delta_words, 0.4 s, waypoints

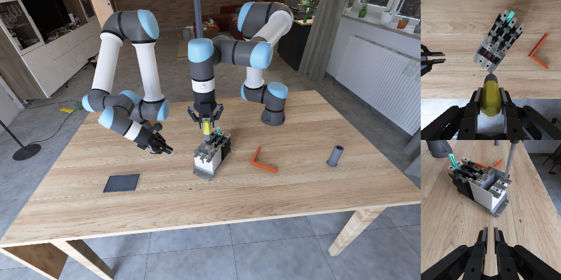R -230 610 665, 71 70 5, 8 -1 -100, 11. L -40 454 632, 0 100 1, 100 0 8, 30. Camera 760, -4 65 76, 100 6 0

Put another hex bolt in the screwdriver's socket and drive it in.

R tipaway 0 L down 5 close 30
